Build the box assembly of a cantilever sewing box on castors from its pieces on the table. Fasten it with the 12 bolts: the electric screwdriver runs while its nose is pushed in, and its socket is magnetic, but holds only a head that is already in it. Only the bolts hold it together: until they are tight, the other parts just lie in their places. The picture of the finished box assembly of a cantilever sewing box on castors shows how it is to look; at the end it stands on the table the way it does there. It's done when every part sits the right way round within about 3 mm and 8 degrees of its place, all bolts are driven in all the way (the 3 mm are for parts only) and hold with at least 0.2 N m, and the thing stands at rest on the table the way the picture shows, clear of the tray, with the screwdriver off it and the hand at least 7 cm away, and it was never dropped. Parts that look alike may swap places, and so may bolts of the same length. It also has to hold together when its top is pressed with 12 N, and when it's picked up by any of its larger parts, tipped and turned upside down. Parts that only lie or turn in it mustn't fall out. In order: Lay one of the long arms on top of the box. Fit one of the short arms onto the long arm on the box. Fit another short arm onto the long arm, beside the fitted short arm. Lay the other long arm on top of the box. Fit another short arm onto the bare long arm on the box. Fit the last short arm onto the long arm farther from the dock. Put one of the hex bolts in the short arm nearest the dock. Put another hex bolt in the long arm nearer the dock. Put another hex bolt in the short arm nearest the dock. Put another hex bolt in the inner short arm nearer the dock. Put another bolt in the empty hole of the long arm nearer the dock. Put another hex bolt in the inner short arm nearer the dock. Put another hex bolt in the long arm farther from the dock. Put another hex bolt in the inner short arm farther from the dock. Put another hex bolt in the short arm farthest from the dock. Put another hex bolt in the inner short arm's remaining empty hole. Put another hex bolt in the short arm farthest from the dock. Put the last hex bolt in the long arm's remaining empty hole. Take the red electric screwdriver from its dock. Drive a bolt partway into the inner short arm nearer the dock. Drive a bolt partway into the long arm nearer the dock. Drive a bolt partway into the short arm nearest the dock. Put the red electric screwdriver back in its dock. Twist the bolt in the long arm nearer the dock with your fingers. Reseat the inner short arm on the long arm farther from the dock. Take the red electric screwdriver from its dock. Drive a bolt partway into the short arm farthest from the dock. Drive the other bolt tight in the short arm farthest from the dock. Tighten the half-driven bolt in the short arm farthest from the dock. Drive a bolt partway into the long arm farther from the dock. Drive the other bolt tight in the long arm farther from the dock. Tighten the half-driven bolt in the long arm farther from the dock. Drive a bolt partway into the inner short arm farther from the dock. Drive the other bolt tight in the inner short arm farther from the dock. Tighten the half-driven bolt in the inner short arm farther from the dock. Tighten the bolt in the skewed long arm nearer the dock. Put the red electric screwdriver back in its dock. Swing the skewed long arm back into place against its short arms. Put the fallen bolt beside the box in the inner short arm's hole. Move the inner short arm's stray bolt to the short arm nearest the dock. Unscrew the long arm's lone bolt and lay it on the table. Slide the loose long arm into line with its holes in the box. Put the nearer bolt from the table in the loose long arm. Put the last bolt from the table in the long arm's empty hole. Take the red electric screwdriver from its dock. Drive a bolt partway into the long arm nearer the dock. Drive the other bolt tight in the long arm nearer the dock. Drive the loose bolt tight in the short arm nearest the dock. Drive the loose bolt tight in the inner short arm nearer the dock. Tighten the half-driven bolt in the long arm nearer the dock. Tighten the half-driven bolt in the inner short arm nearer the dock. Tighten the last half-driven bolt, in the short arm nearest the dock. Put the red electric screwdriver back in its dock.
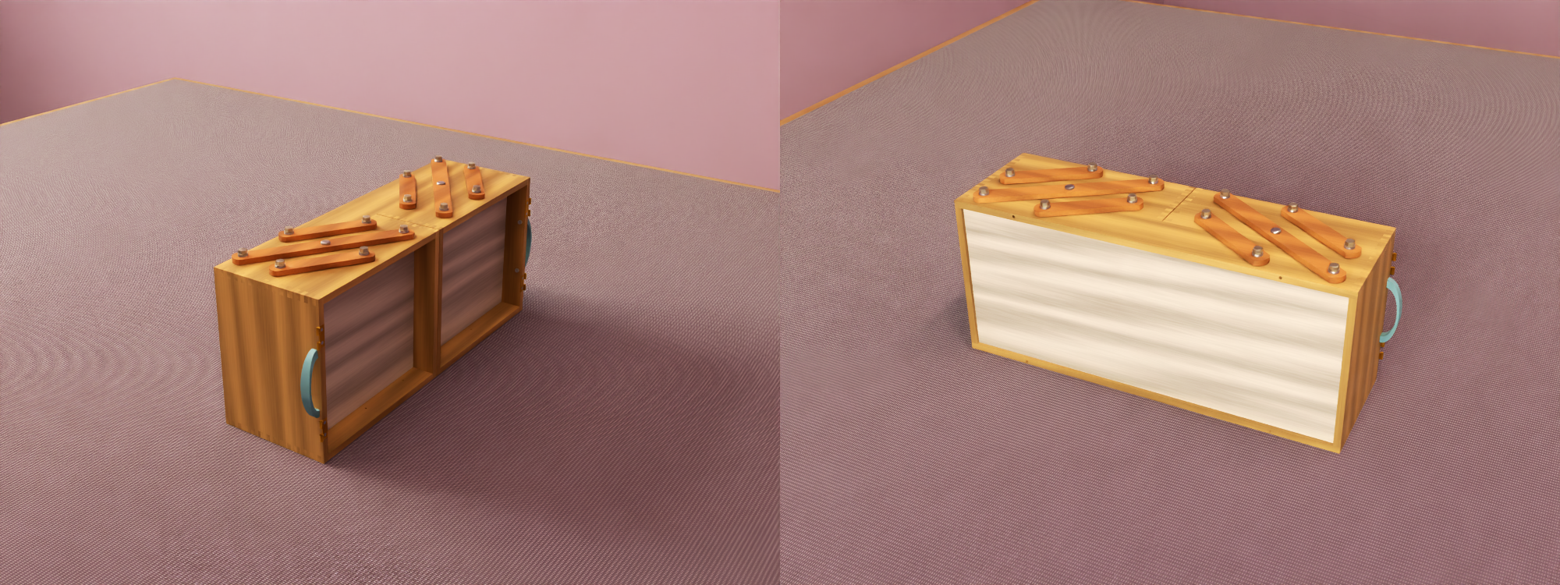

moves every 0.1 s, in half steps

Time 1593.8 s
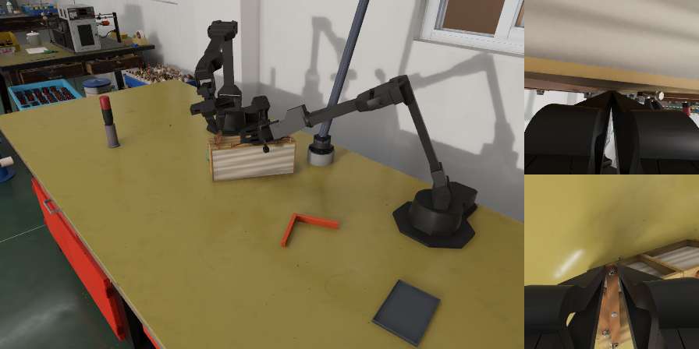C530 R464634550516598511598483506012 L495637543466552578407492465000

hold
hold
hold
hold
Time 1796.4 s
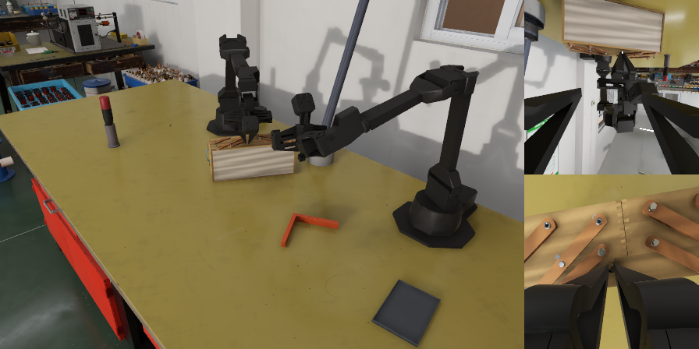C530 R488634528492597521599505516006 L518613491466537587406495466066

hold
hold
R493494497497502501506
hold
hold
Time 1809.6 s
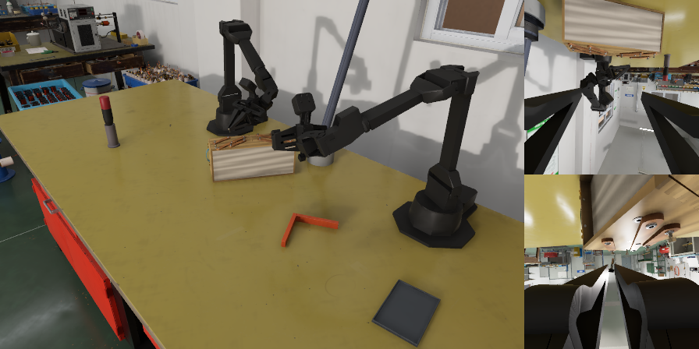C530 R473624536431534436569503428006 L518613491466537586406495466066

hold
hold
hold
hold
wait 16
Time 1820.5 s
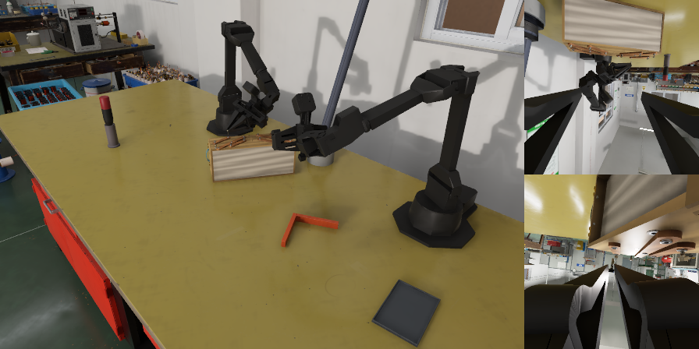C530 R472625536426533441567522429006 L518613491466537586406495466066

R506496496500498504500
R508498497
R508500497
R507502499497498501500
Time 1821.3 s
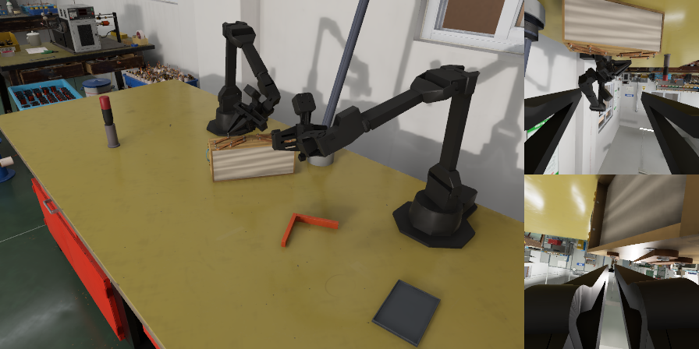C530 R472627536426533441566523429006 L518613491466537586406495466066

hold
hold
hold
hold
hold
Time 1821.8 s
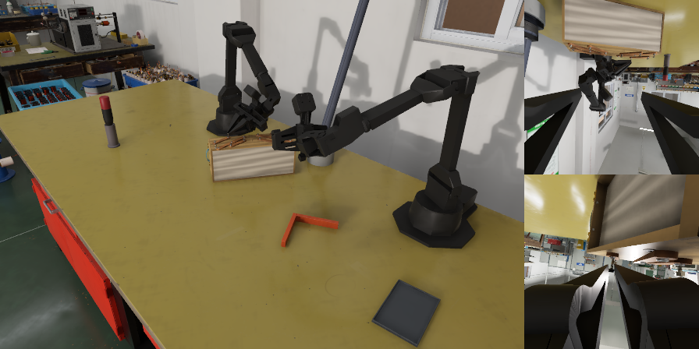C530 R472628536426532441566523429006 L518613491466537586406495466066

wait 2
R503490499
R503480497495500498500
R502472496
R499468497
hold
R497476497494502499500
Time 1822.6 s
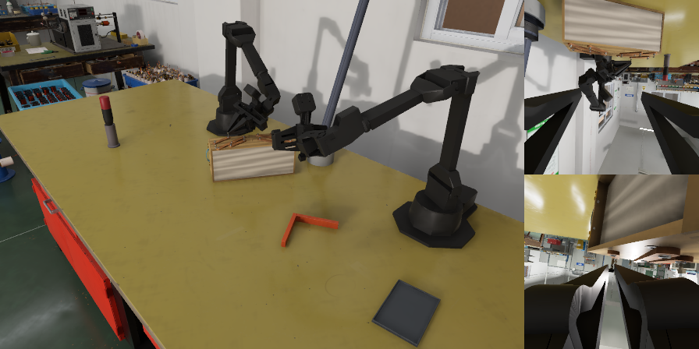C530 R472627536426533441567524429006 L518613491466537586406494466066

R496488498
R496494498496502500500
R496500498
R497502497
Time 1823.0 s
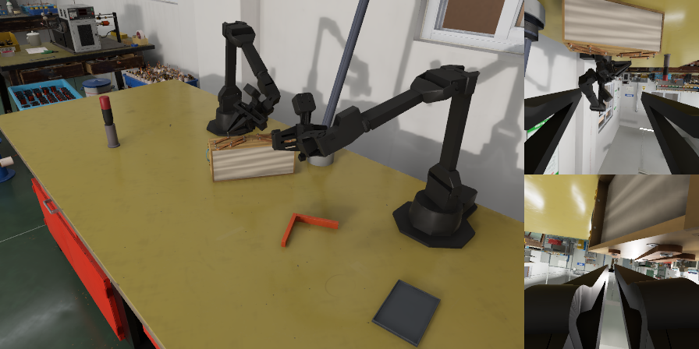C530 R472627536426532442566523429006 L518613491466537586406494466066

R496502498
hold
R496496498
hold
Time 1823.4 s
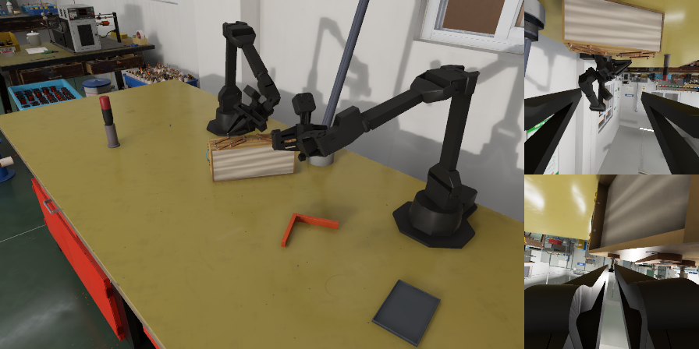C530 R472628536425532442566523429006 L518613491466537586406494466066

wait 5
R499496497
R501498498
R503498497
R505498498
R505496498496498500500
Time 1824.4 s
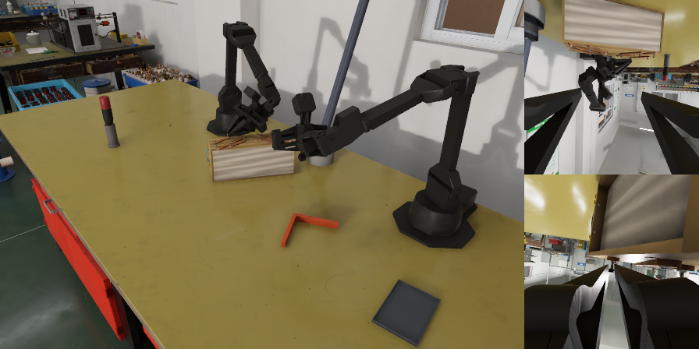C530 R472629536425532442566524428006 L518613491466537586406494466066

hold
hold
hold
hold
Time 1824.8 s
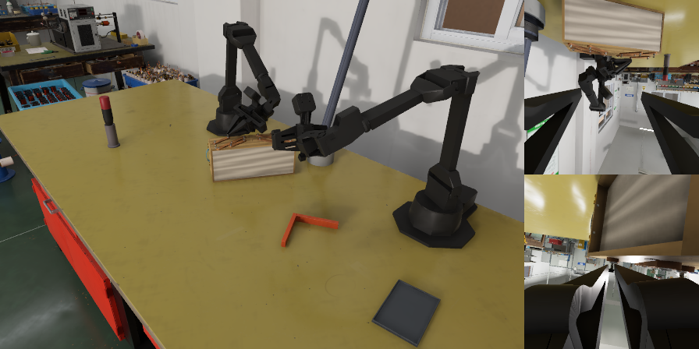C530 R472629536425532442566523428006 L518613491466537586406494466066

R505494498498498499500
hold
hold
R504492500
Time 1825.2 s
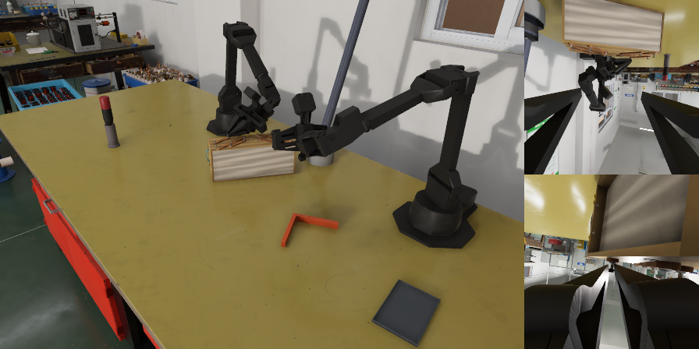C530 R472629536425532441566523428006 L518613491466537586406494466066

hold
hold
hold
hold
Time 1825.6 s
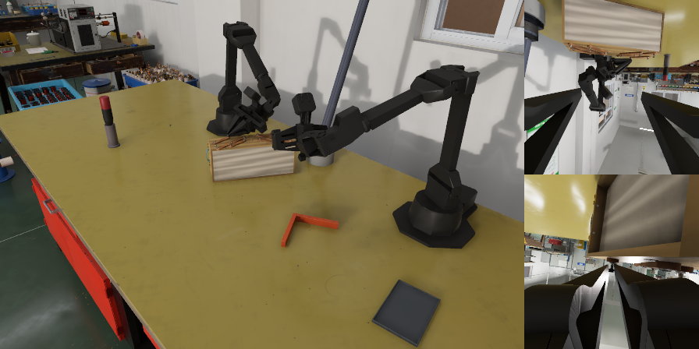C530 R472629536425532441566523428006 L518613491466537586406494466066

hold
hold
hold
hold
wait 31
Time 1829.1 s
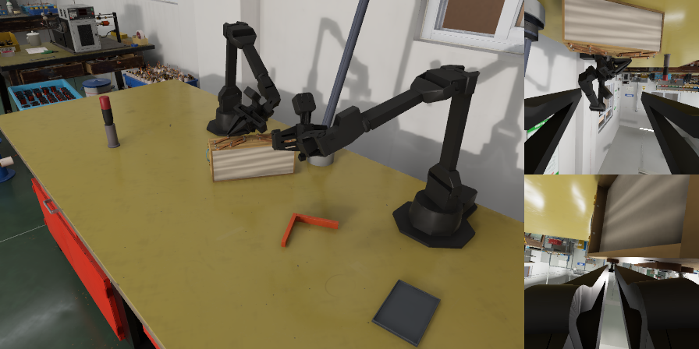C530 R472629536425532441566523429006 L518613491466537586406494466066

hold
hold
hold
hold
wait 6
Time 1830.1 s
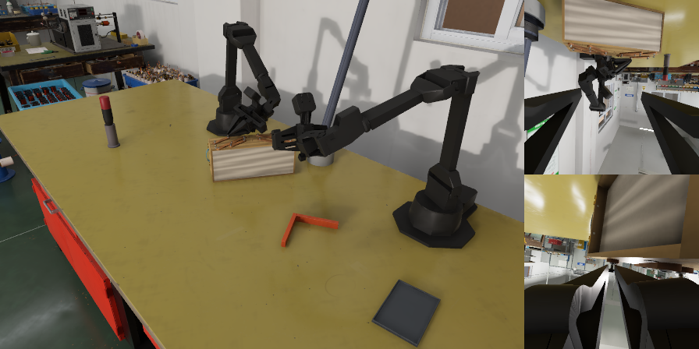C530 R472629536425532441566523429006 L518613491466537586406494466066

hold
hold
hold
hold
R505490498497498501514
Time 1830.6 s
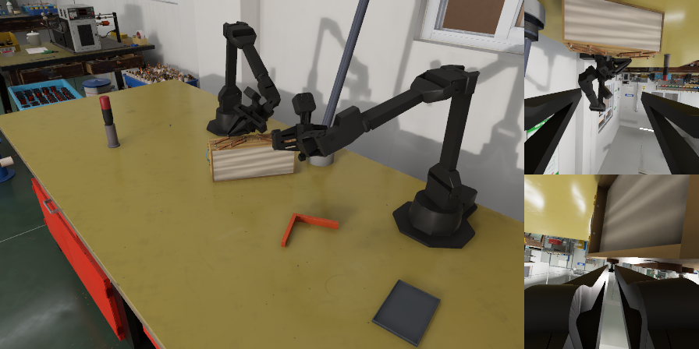C530 R472629536425532441566523429006 L518613491466537586406494466066

R505490498497498501509
hold
hold
hold
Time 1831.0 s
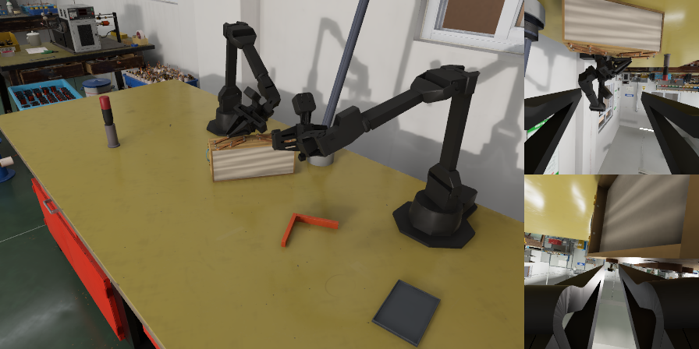C530 R472629536425532441566523429015 L518613491466537586406494466066

R507484499496498498500
R509476500495500498500
R513468501
R518458504493500497500
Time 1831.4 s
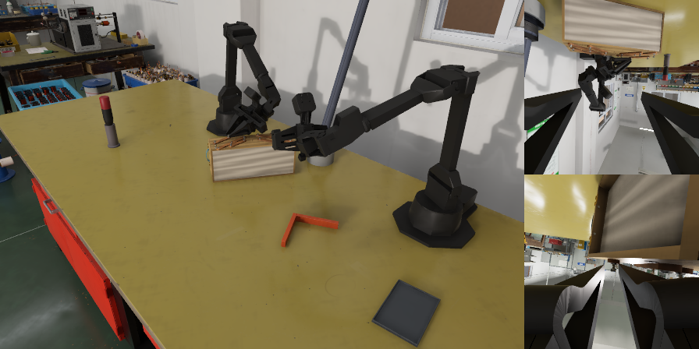C530 R472629537425532442566524428015 L518613491466537586406494466066

R518450504491506491500
R516450503489512486503
R507452499486524476500
R498456495483536469495
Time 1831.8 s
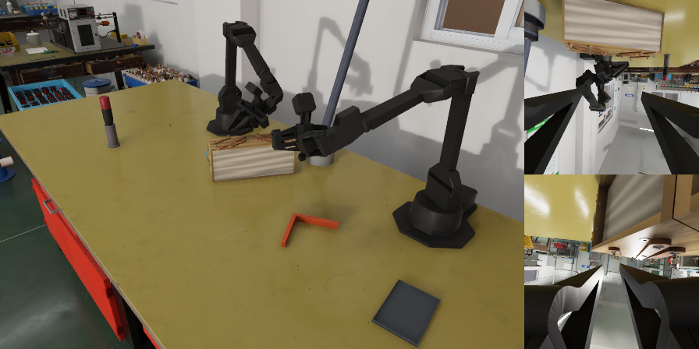C530 R474625538423534446562519424018 L518613491466537586406494466066

R488458488479550460500
R475462482475562452500
R470470478473570447500
R471472476472572444500
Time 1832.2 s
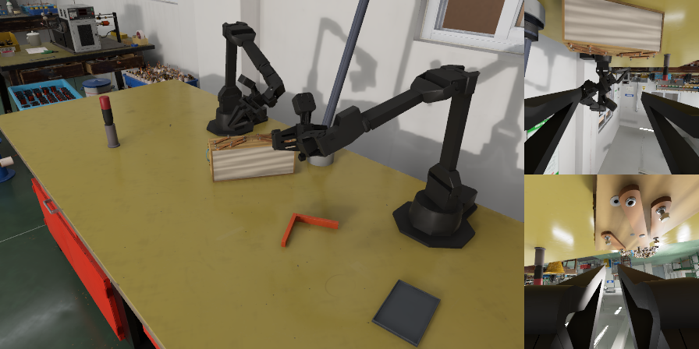C530 R472621536420548465539498408013 L518613491466537586406494466066

R474474475472574446500
R477476472472574446500
R477480472472574446500
R480482471470574445500
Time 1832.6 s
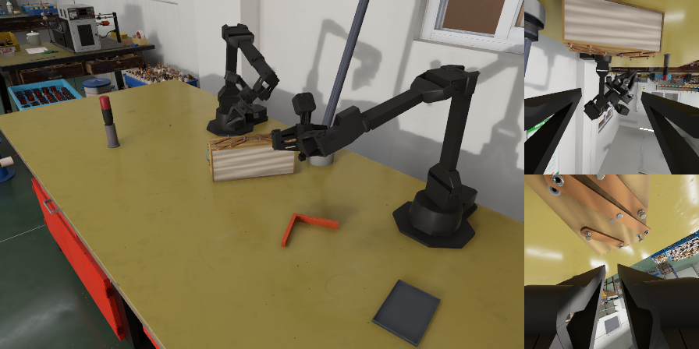C530 R469619533427568488497480402013 L518613491466537586406494466066

R481486470470574445500
R483488469472572446500
R484492467472572446500
R484496467472572446500
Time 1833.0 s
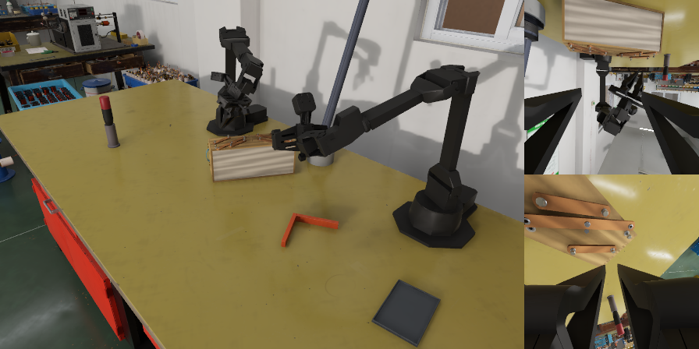C530 R466620529449586503452474416013 L518613491466537586406494466066

R483500464472570444500
R483502464472568444500
R485508465474562449500
R488512468476556454500
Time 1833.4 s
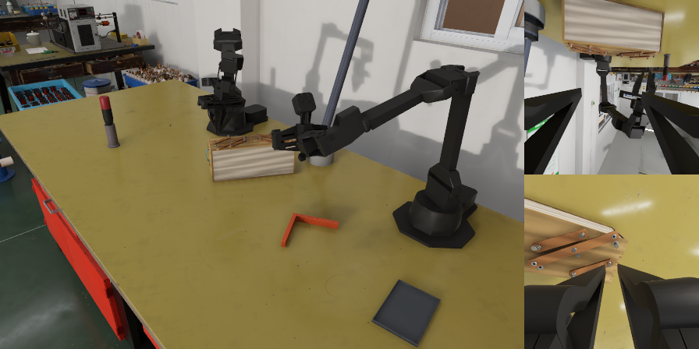C530 R464622524478597506418484444013 L518613491466537586406494466066

R493514473481544463500
R495512476486532472500
R496512485490520483500
R497510492
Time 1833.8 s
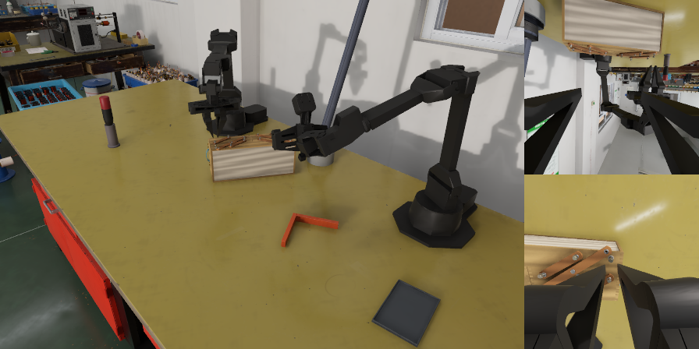C530 R463626520495600501407496463013 L518613491466537586406494466066

R497502497495506496500
hold
R496494498
hold
hold
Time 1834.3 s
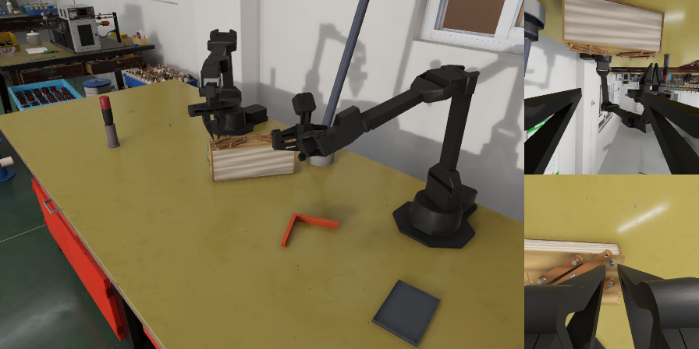C530 R463627520497600501407497464013 L518613491466537586406494466066

hold
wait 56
R498492499
R501496498
R503500499497500501500
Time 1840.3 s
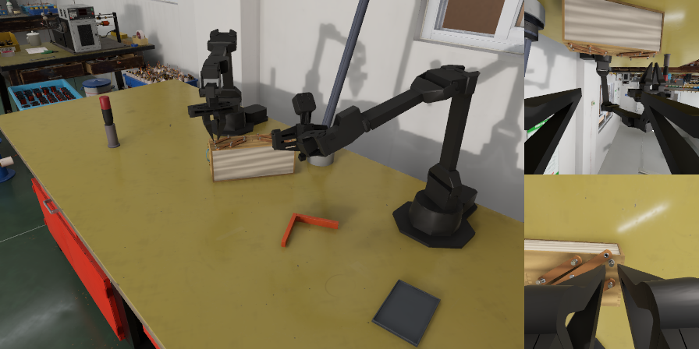C530 R463628520497600501406497465013 L518613491466537586406494466066

R504506500
R504510500
R504512500
R505512498
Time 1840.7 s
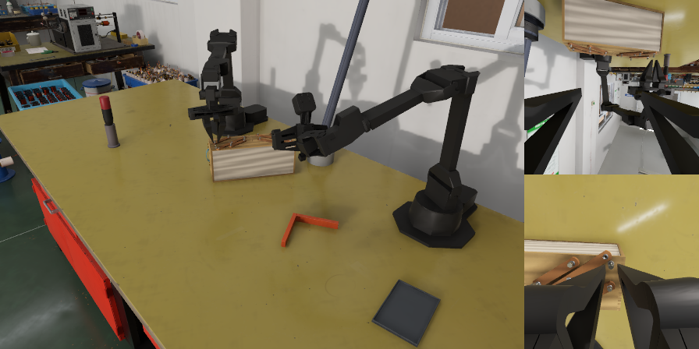C530 R463630520497600501407497465013 L518613491466537586406494466066

R504508500
R504504500
R505500498
hold
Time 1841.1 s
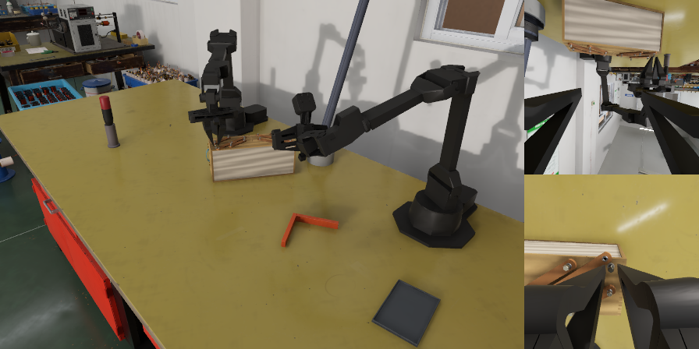C530 R463632520497600501407497465013 L518613491466537586406494466066

hold
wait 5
R505490498
R504484495
R505482494496500500500
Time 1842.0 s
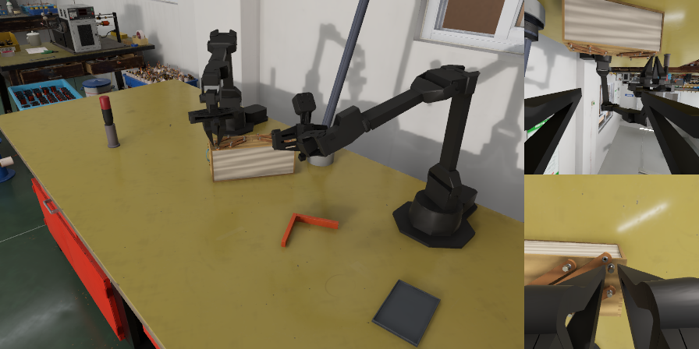C530 R463633521497600501407497465013 L518613491466537586406494466066

R506480492
R507482490
R506486492495500502500
R507490494
R507494494497500501500
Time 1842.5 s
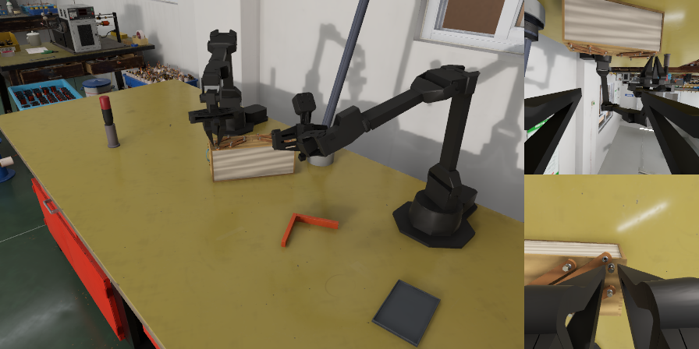C530 R463633520496600501406497465013 L518613491466537586406494466066

R506494496
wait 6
R504482495496500500500
R504468495492500499500
R502460495
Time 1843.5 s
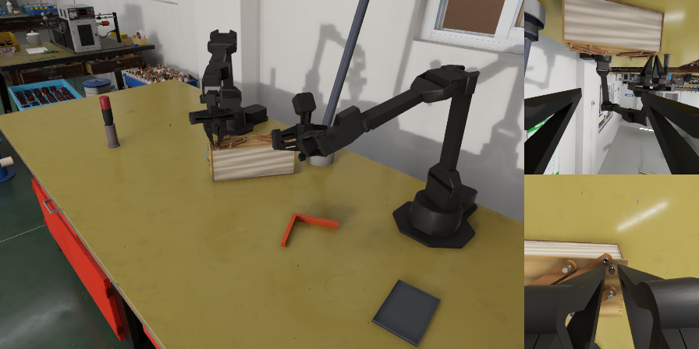C530 R463633520496600502407497465013 L518613491466537586406494466066

R501456494489500500500
R496456494
R496464494489502500500
R495474496492502499500
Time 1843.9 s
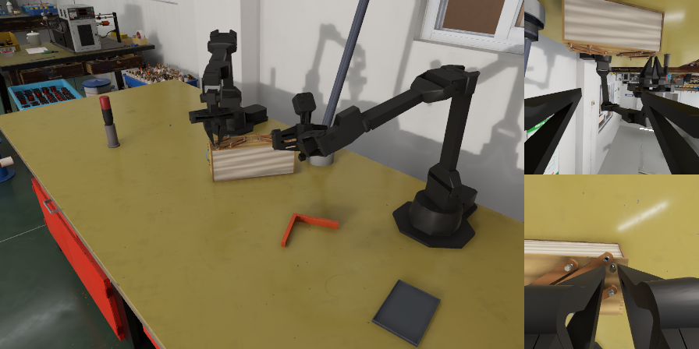C530 R463633521496600502406497465013 L518613491466537586406494466066

R495486496494502499500
R496492498496502500500
hold
hold
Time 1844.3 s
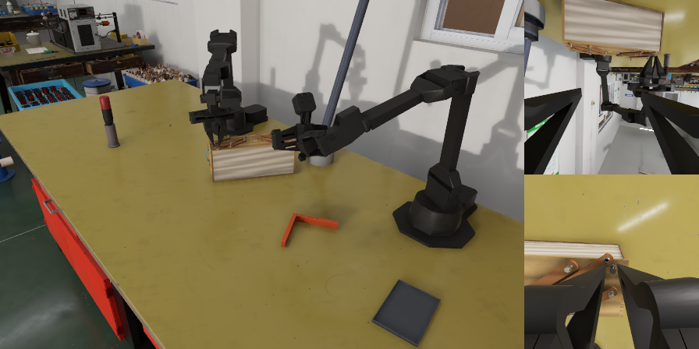C530 R463633520497600501406497465013 L518613491466537586406494466066

hold
hold
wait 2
R496486498497502501487
hold
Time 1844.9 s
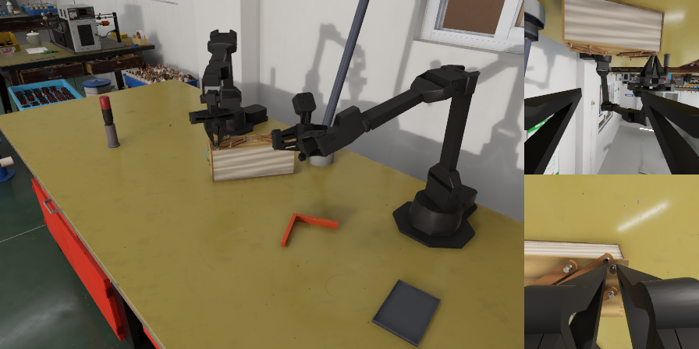C530 R463633520496600501406497465007 L518613491466537586406494466066

hold
hold
hold
hold
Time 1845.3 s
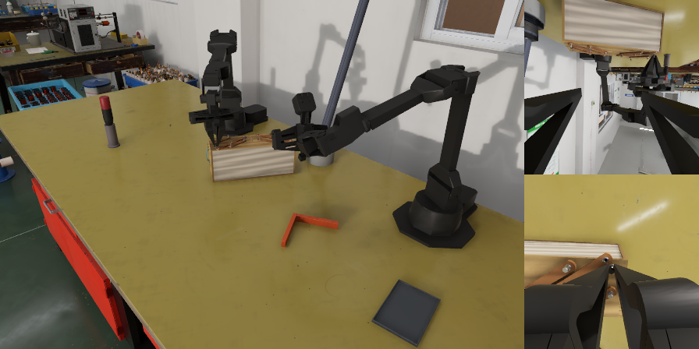C530 R463633521496600501406497465006 L518613491466537586406494466066

hold
hold
hold
hold
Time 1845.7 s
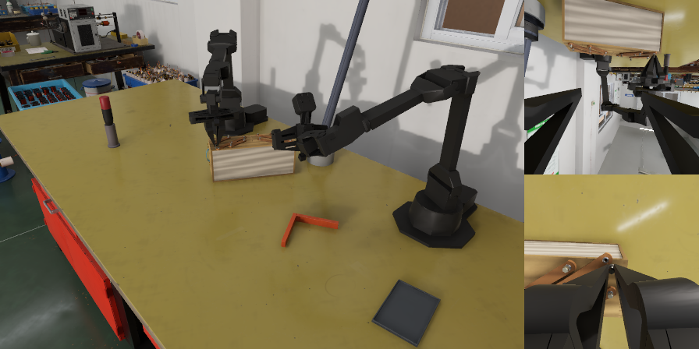C530 R463633521496600501406497465006 L518613491466537586406494466066

hold
hold
R499486497496478498500
R499486497498440499500
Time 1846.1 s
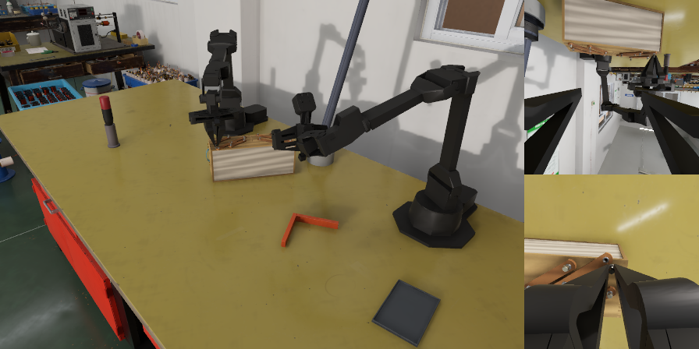C530 R463633521496600501407497463006 L518613491466537586406494466066

R497486497500402500500
R497486497500382500500
R497486497500376500500
R497486497499374502500
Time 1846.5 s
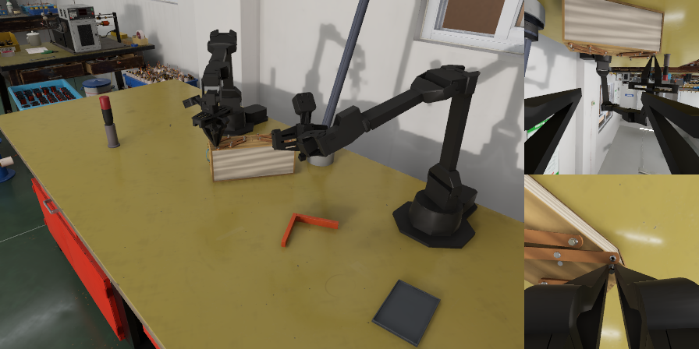C530 R463633520496600501454499411006 L518613491466537586406494466066

R499486497497374501500
R499488497497374501500
R498488499499372502500
R500488500500372500500
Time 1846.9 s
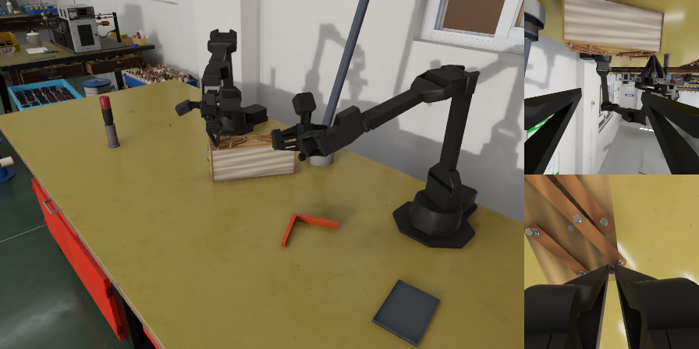C530 R463633520496600499526500404006 L518613491466537586406494466066

R500488500500374500500
R500488500500374500500
R500486500500374500500
R499486502500374500500
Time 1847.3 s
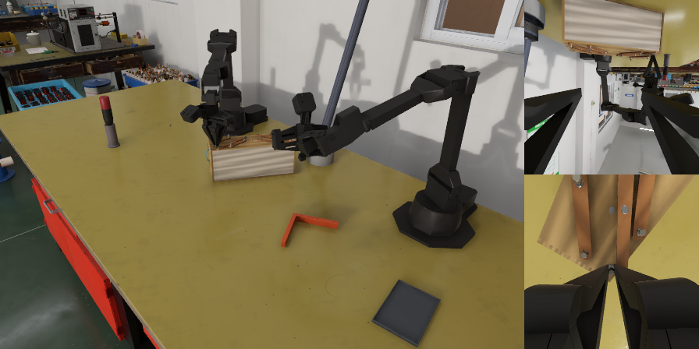C530 R463633520497600499585502447006 L518613491466537586406494466066

R499486502500374500500
R497486501500374500500
R497486501500374500500
R497486501500374500500
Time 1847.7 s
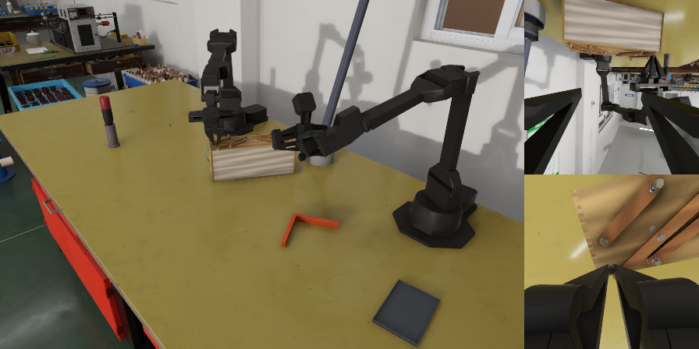C530 R463633520498600499600502510006 L518613491466537586406494466066

R497486501500374500500
R497486501500374500500
R496486500500374500500
R496486500500376500500
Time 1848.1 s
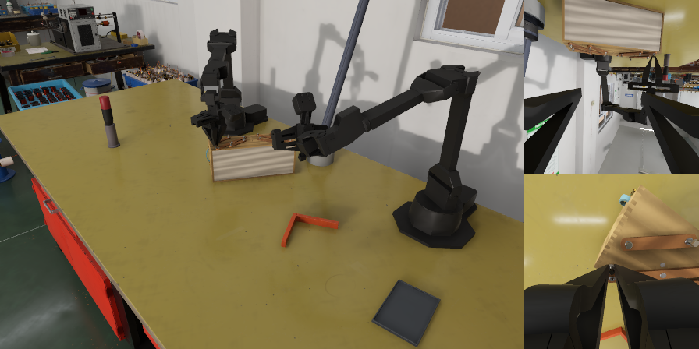C530 R463633520499600499559501581006 L518613491466537586406494466066

R496486500500376500500
R496486498500374500500
R495486498502374501500
R495486498501374503500
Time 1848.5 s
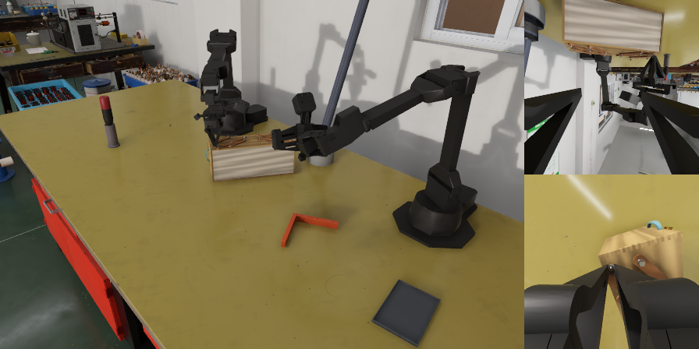C530 R463633520499600501489499599006 L518613491466537586406494466066

R495486498499374502500
R495486496499374502500
R495486496499374502500
R498486495499374502500
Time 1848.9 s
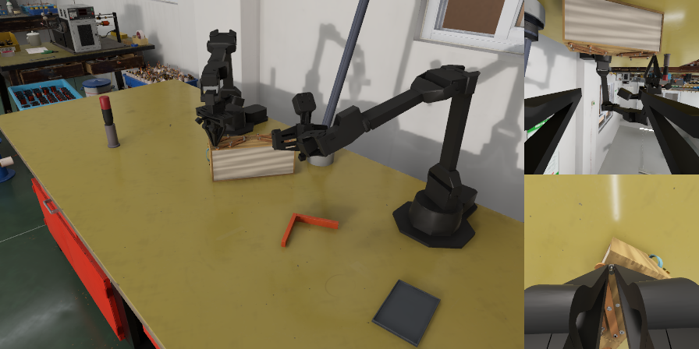C530 R463633521499600501425498566006 L518613491466537586406494466066

R498486495499396502500
R498486495499436502500
R498486495497470501500
hold
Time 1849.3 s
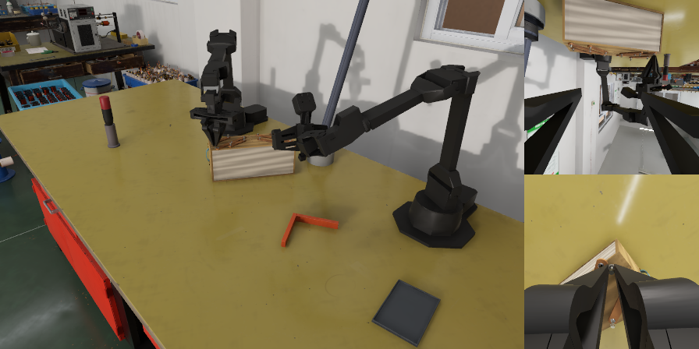C530 R463633521498600502406497535006 L518613491466537586406494466066

hold
hold
hold
hold
hold
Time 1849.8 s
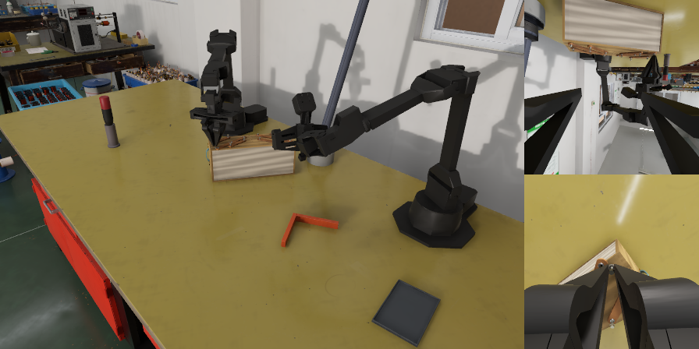C530 R463633521498600502406497534006 L518613491466537586406494466066

hold
hold
hold
hold
hold
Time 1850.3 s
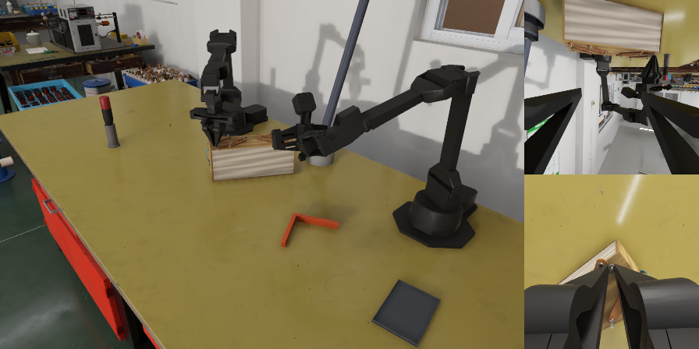C530 R463633521498600502406497534006 L518613491466537586406494466066

hold
hold
hold
hold
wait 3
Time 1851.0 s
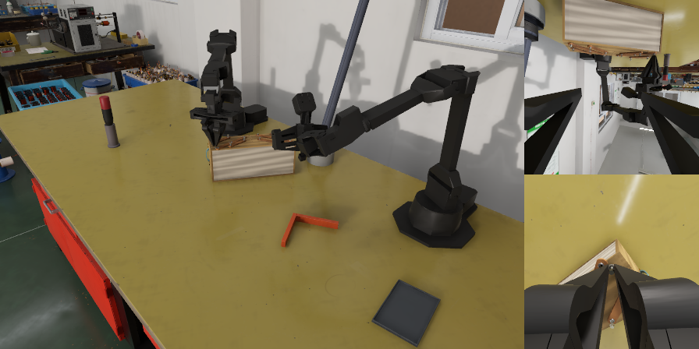C530 R463633521498600502406497534006 L518613491466537586406494466066

hold
hold
hold
hold
